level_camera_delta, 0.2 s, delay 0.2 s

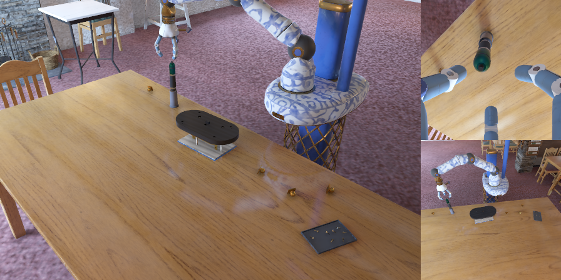R -192 645 1761, -2 100 1, -44 0 -90, 65, tips 0 -41 146, 35 20 146, -35 21 146. Base. Camera 933, 0 54 84, 100 0 0

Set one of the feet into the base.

R534517434500480499482t500505500i494496499m506496499
